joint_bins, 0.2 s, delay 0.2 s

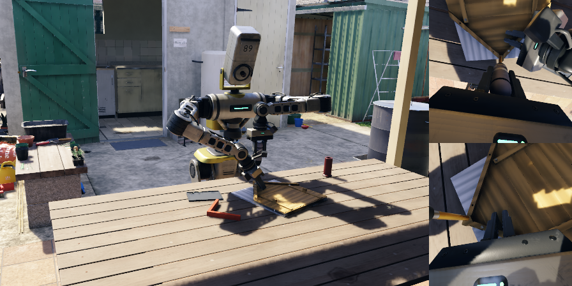R joints 90 35 -119 116 -97 29 -11, 348 -3 35, 0 58 -81, 100 0 0, 10. L joints 99 18 -93 124 -84 85 105, 281 11 160, 1 -1 -100, 0 -100 1, 32. Torso joints 353. Base. Camera 1786 -891 666, -88 40 -25, 41 91 3

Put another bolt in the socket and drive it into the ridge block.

128 128 128 128 128 128 128 25 128 128 128 128 128 128 128 51 128 128 128 128
